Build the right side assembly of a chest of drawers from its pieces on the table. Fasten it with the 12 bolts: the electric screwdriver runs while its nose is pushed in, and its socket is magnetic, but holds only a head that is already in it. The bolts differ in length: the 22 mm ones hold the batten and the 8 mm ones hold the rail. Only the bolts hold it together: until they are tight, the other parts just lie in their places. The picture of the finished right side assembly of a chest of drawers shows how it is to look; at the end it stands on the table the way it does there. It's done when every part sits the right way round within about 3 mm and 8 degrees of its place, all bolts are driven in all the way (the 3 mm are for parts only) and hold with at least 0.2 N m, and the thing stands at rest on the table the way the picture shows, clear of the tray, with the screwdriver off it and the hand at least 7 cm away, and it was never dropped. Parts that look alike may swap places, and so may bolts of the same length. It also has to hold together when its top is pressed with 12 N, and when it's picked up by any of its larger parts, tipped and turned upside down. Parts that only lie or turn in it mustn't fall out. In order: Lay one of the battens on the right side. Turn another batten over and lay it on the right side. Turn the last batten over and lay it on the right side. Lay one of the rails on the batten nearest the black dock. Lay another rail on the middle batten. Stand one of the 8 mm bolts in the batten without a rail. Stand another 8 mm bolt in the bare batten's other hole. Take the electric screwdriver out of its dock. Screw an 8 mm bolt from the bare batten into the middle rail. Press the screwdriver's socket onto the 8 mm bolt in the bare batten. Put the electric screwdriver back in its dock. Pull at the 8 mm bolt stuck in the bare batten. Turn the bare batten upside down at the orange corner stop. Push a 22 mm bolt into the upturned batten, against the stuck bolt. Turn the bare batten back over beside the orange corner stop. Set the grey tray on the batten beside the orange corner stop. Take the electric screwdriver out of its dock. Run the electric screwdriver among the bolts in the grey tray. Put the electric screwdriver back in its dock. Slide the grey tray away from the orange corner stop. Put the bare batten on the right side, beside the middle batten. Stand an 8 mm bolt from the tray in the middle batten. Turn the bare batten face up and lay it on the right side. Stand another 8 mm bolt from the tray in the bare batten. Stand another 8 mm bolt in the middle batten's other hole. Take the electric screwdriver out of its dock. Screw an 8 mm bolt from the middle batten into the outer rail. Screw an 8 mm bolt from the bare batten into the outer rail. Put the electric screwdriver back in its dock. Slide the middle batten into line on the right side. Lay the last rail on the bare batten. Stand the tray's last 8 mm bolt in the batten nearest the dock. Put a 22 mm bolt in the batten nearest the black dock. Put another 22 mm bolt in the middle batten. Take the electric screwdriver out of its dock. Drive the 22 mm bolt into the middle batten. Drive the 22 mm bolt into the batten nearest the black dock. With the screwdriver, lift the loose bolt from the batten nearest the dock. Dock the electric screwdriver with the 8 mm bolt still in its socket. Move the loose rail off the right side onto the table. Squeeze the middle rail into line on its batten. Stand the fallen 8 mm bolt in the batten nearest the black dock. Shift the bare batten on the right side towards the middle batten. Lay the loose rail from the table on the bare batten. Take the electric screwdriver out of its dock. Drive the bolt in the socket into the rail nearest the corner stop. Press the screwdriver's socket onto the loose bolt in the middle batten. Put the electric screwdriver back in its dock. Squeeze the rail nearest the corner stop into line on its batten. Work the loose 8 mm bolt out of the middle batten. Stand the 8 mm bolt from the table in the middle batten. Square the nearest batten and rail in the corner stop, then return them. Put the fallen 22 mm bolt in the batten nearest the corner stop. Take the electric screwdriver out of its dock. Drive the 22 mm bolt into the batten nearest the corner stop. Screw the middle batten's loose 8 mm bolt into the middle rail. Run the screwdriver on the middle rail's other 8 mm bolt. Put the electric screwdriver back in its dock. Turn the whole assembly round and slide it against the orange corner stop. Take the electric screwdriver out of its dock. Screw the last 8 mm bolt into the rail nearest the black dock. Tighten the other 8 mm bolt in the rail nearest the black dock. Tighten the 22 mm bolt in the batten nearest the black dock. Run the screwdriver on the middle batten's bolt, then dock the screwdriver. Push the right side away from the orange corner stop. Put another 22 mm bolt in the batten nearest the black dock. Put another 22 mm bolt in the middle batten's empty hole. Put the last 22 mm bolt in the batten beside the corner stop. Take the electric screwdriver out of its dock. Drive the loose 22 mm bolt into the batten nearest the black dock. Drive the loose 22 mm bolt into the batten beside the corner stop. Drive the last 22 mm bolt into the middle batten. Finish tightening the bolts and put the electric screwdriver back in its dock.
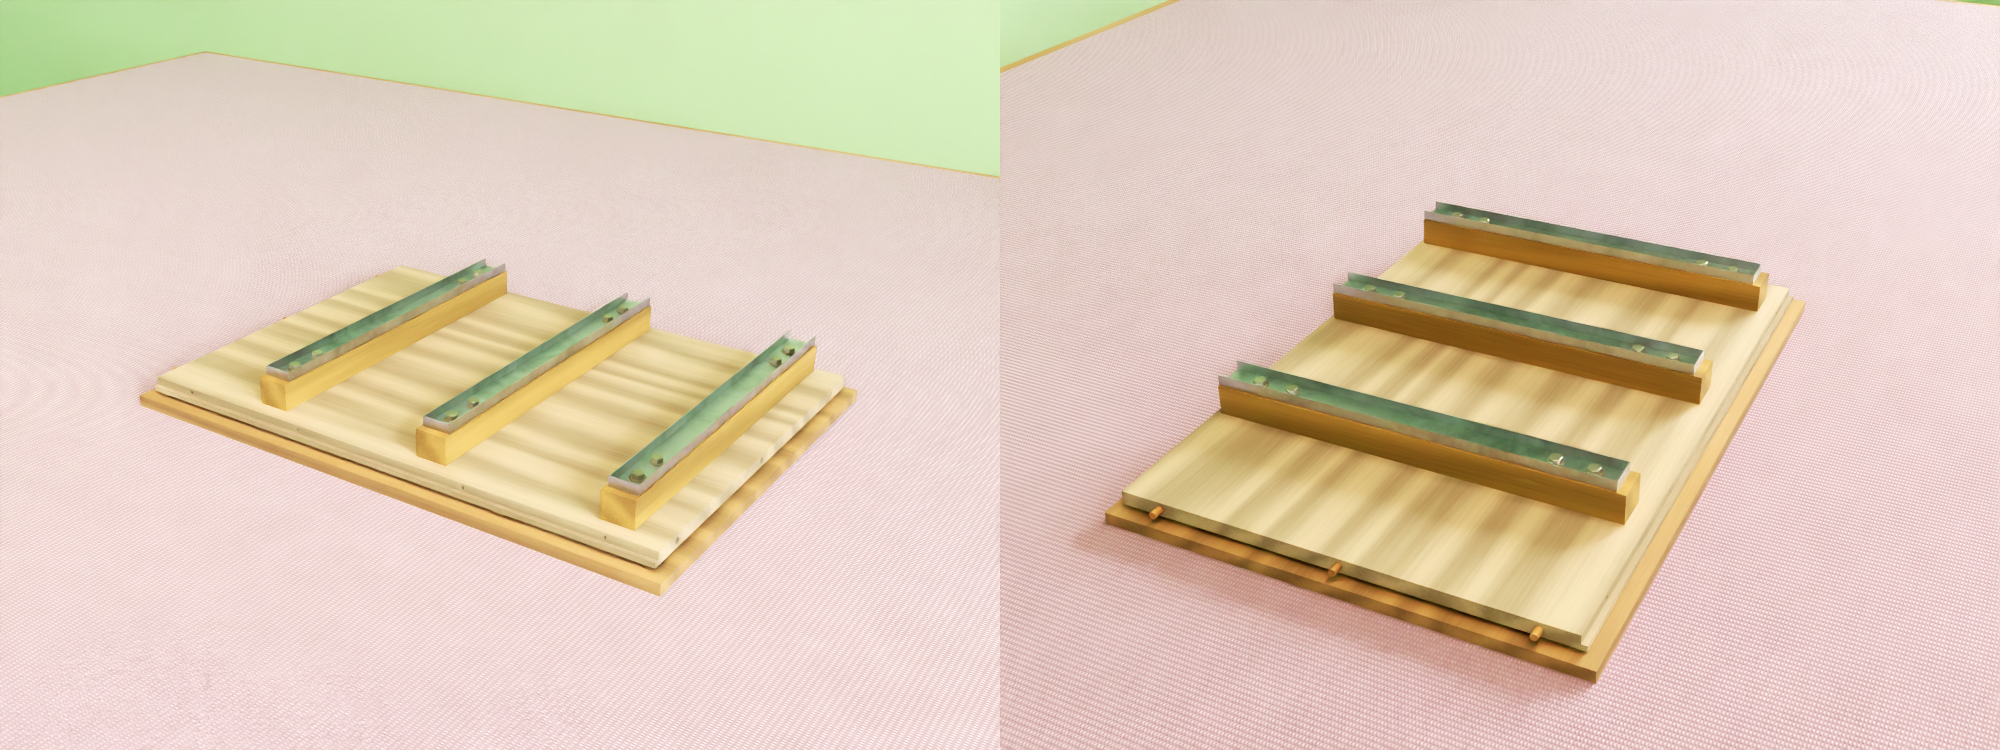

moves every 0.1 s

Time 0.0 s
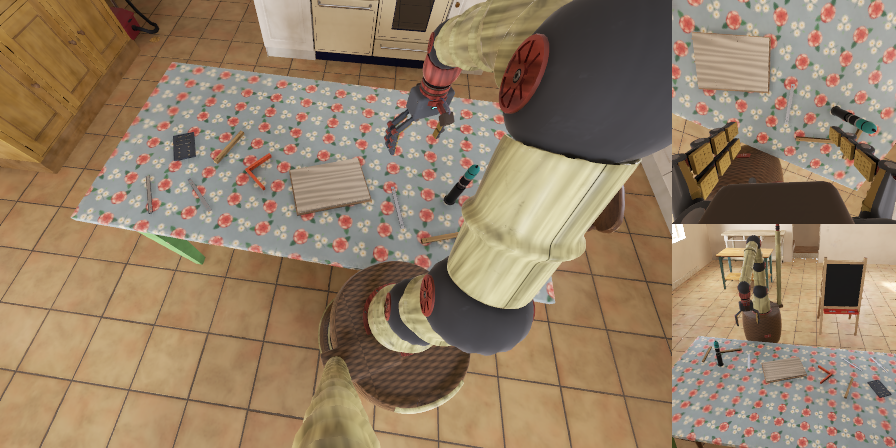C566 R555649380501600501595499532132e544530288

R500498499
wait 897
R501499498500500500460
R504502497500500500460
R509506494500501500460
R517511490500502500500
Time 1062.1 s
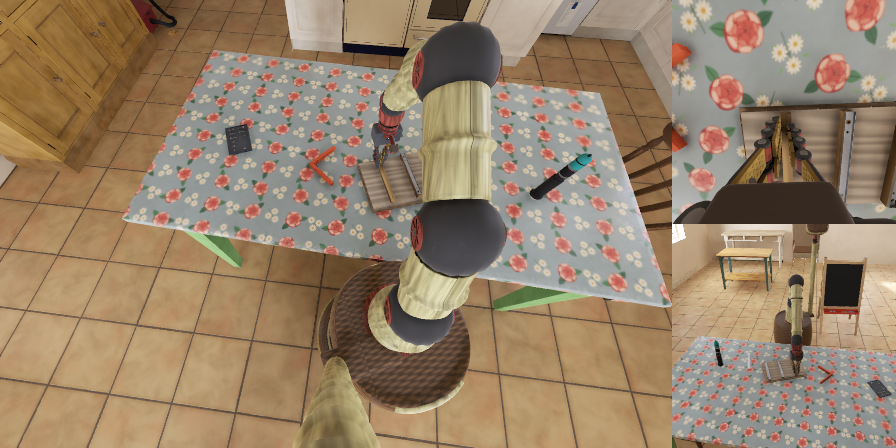C566 R542706408500600501597499524009e542561335

hold
hold
hold
hold
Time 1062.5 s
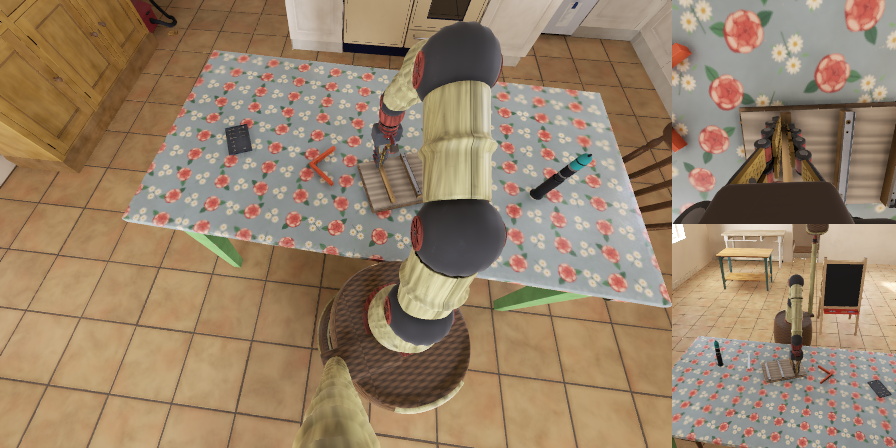C566 R542706408500600501597500524009e542561334

hold
R500499499
R500500499
hold
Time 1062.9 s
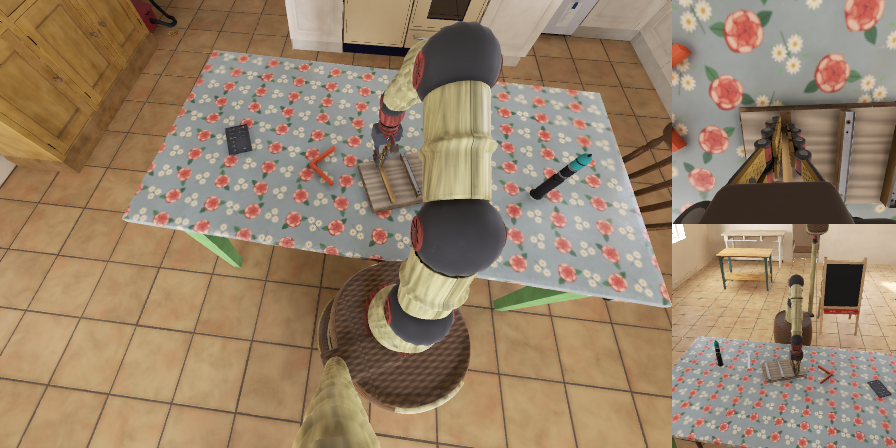C566 R542706408500600501597500524008e542561335

hold
hold
hold
hold
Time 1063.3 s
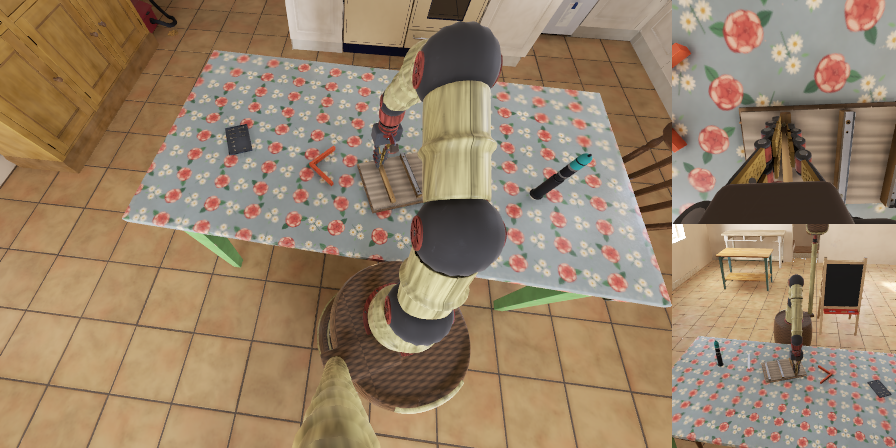C566 R542706408500600501597499524008e542561335

hold
R500500499500500500491
hold
hold
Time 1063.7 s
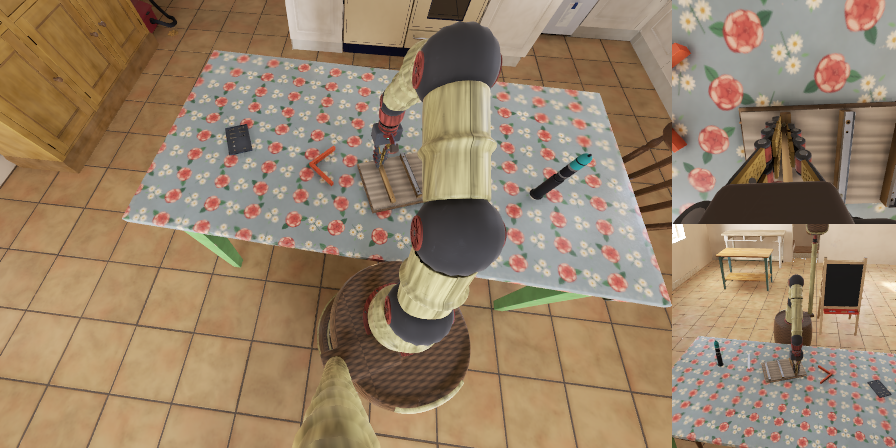C566 R542706408500600501597499524008e542561335

hold
hold
hold
hold
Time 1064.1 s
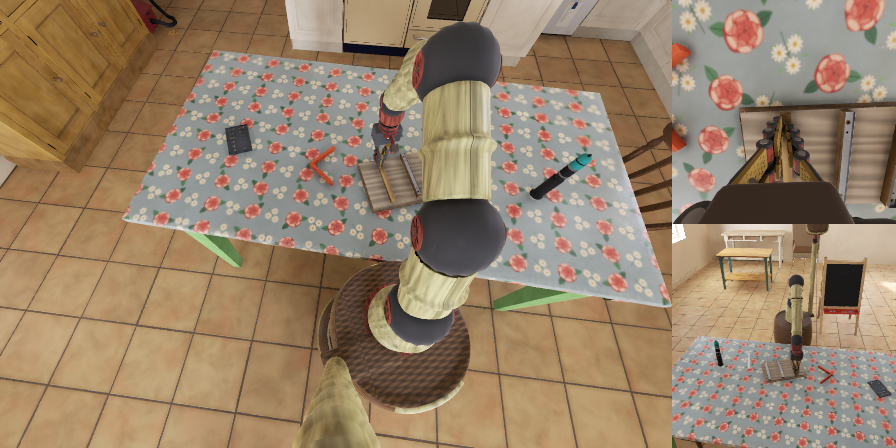C566 R542707408500600501597499524005e542561335

hold
hold
hold
hold
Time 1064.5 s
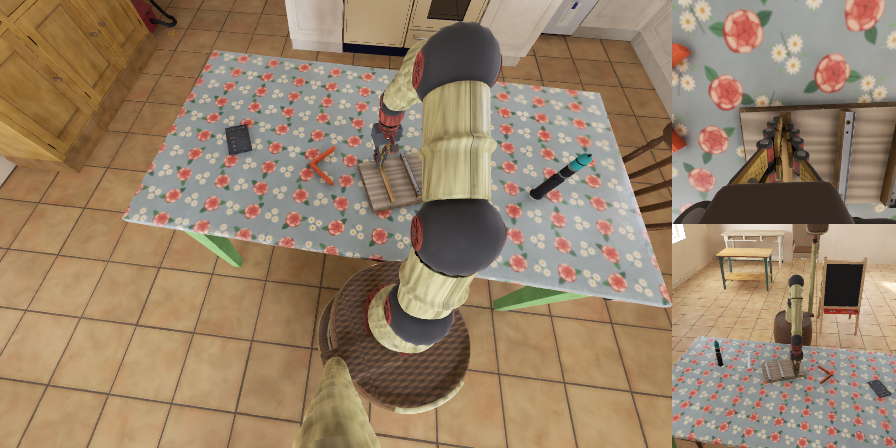C566 R542707408500600501597499524004e542561335

hold
hold
hold
hold
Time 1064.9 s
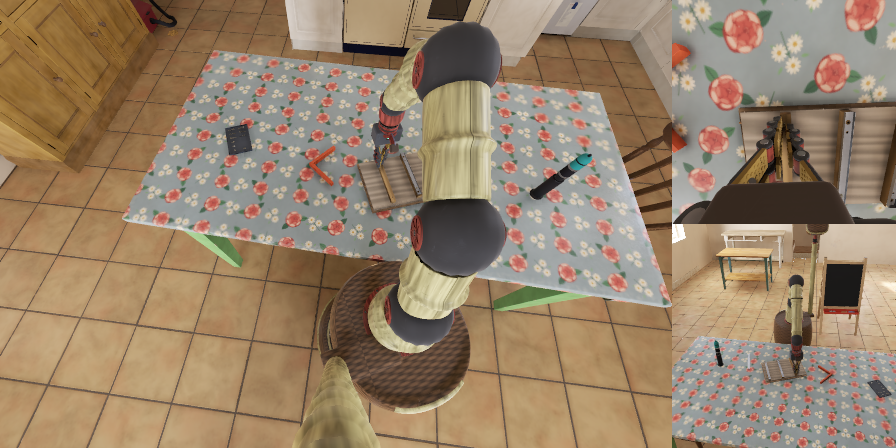C566 R542707408500600501597499524004e542561335

R499499499500499500500
hold
R499499499500498500500
R500499499500496500500
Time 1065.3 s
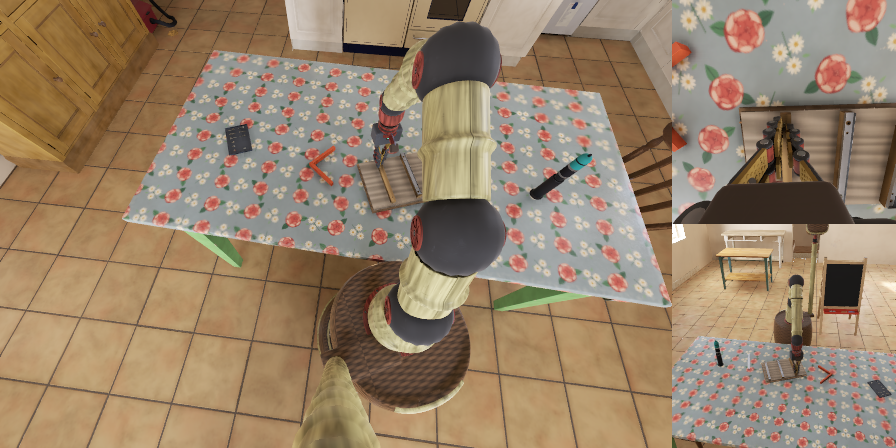C566 R542707408500600501597499525004e542561335

R500499499500495500500
R500499499500495500500
R500499499500496500500
R500499499500497500500
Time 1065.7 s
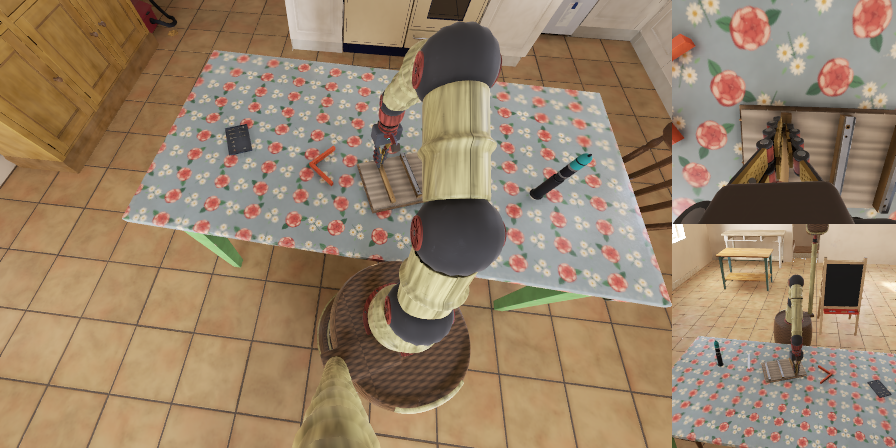C566 R542707408500600501595499531004e542561335

R499499499500497500500
hold
hold
hold
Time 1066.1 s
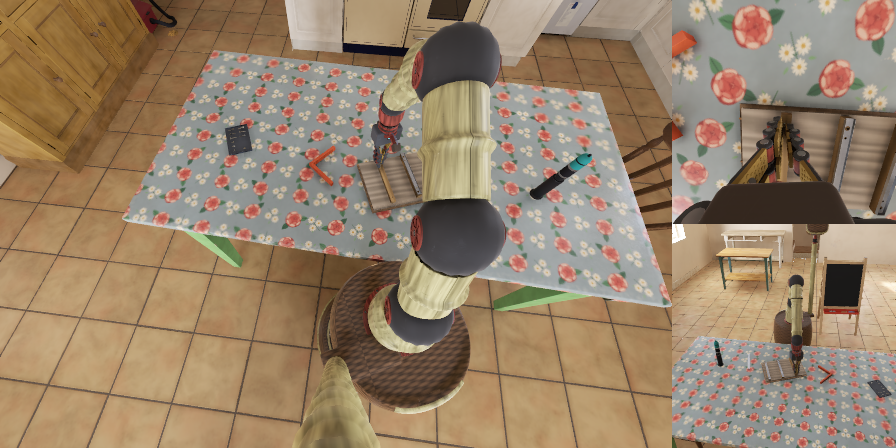C566 R542707408501600501594499533004e542561335

hold
hold
hold
hold
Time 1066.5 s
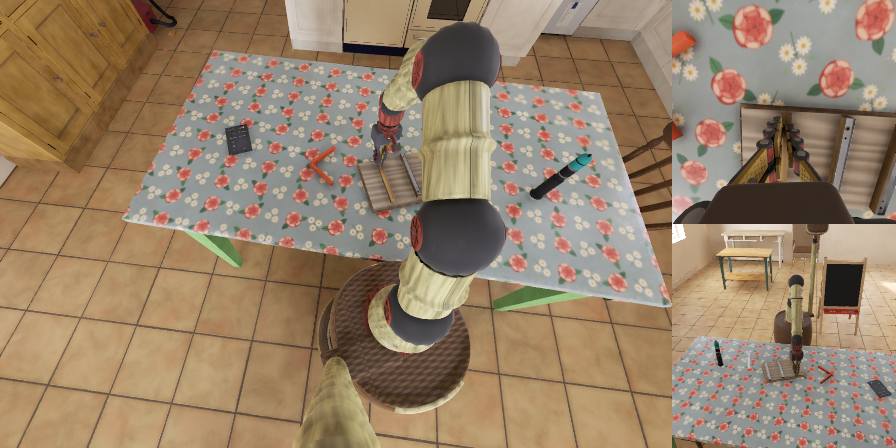C566 R542707408501600501594499533004e542561335

R500499500500499500500
R500499500500498500500
R500499499501497500500
R500498499501496500500
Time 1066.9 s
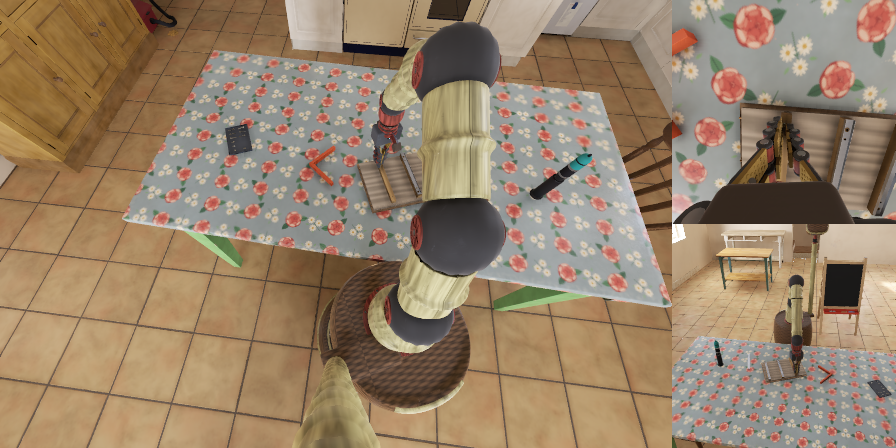C566 R542707408501600501593499535004e542562335

R500498500500495501500
R500499500500495501500
R500499499501496500500
R500499499501497500500
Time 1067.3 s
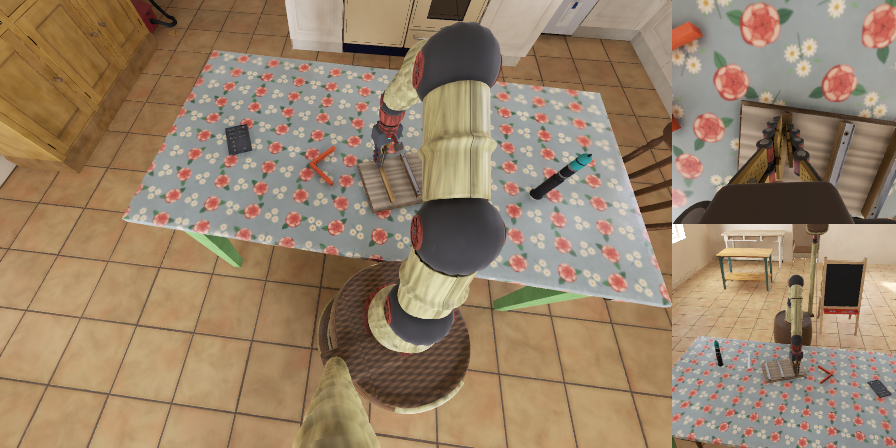C566 R542707409500600501591499541005e542562335

R500499499500497500500
hold
hold
hold
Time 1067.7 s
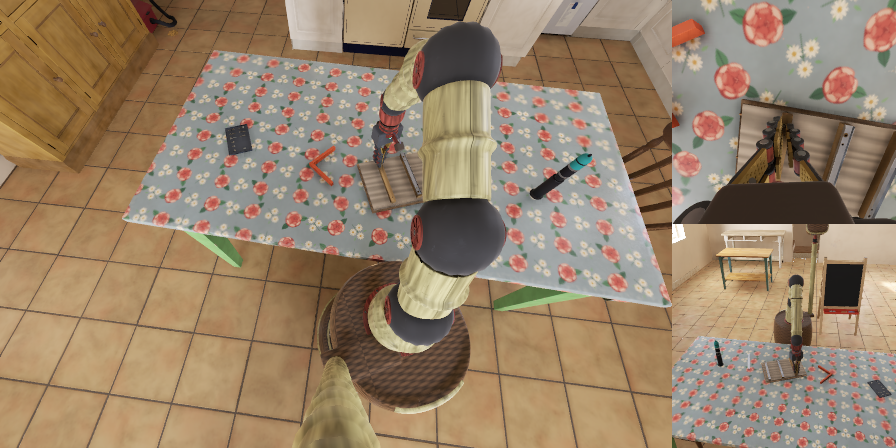C566 R542707409500600501590500543005e542562335

hold
hold
hold
hold
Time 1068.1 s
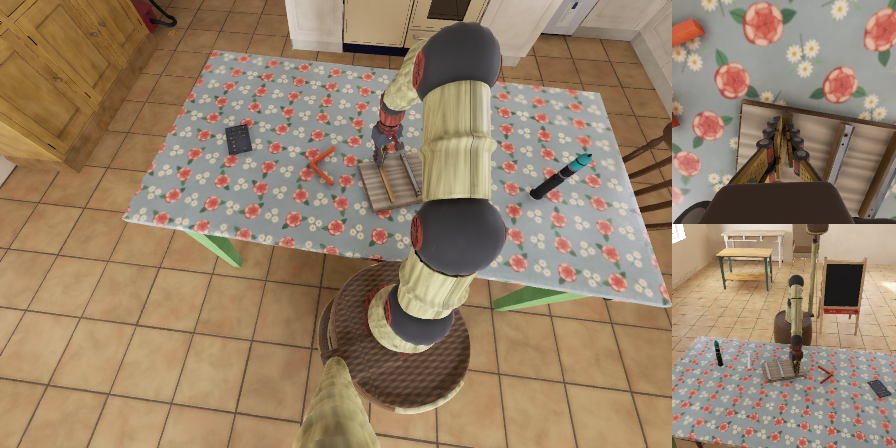C566 R542707409500600501590500543005e542562335

R500499499500498500500
R500499499500497500500
R500499499500496500500
R500499499500496500500
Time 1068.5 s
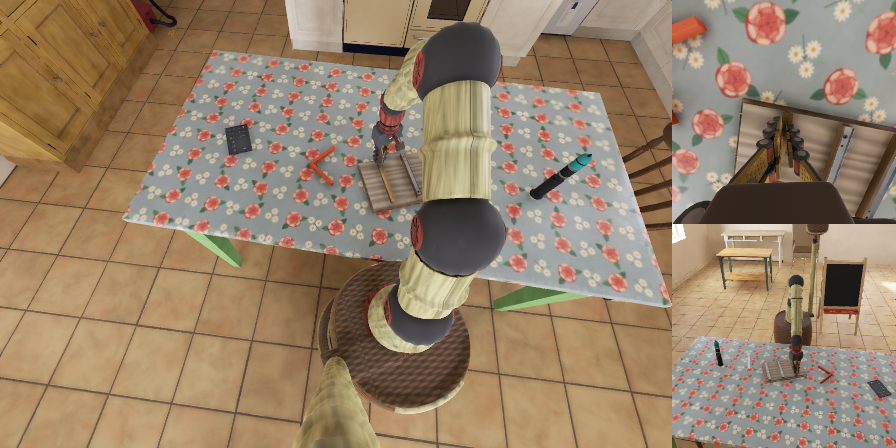C566 R542707409500600501589500546005e542562335

R500499499500495500500
R500499499500496500500
R500499499501497500500
R500499499501498500500
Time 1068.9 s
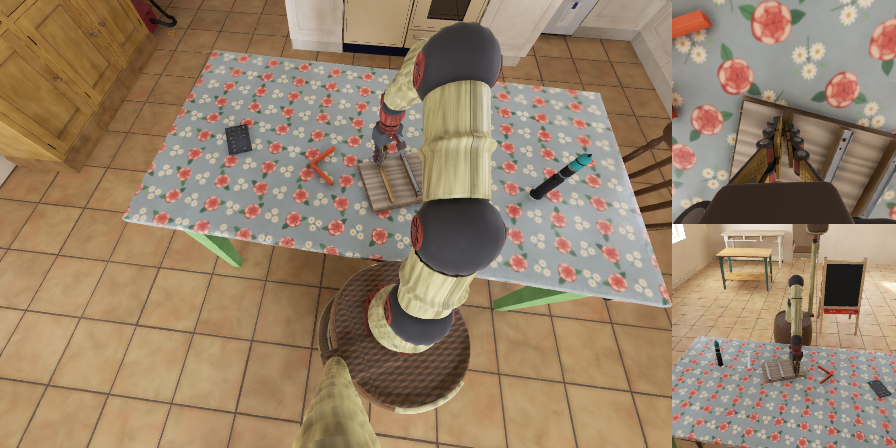C566 R542707409500600501586500551005e542562335

R500499499500498500500
hold
hold
hold
